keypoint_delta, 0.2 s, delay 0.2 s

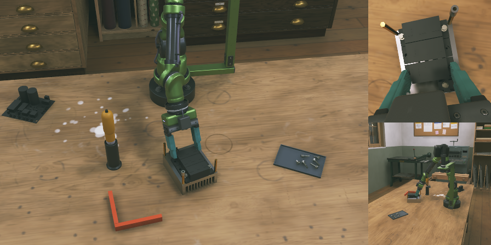R 6 992 1003, 18 91 -38, -90 0 -43, 70. Camera 1070, 0 66 75, 100 0 0

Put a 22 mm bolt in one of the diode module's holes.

R496470508500499501500500501
